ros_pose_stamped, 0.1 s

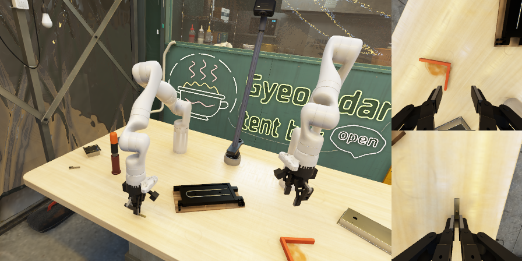R 619 -219 791, -1 0 -100, 100 7 -1, 7. L 420 330 960, 0 0 -100, -81 -59 0, 54. Camera 1173 251 1484, -83 -36 -42, -43 90 8
right_pose: {position: {x: 0.6189, y: -0.2186, z: 0.7913}, orientation: {x: -0.681, y: -0.732, z: 0.003, w: 0.001}}
right_gripper: {position: 0.0066}
left_pose: {position: {x: 0.4204, y: 0.3296, z: 0.9601}, orientation: {x: 0.892, y: -0.451, z: 0.002, w: 0.001}}
left_gripper: {position: 0.0541}

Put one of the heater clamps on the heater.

right_pose: {position: {x: 0.6134, y: -0.2137, z: 0.8066}, orientation: {x: -0.688, y: -0.726, z: 0.001, w: 0.003}}
right_gripper: {position: 0.0000}
left_pose: {position: {x: 0.4204, y: 0.3296, z: 0.9601}, orientation: {x: 0.893, y: -0.451, z: 0.002, w: 0.001}}
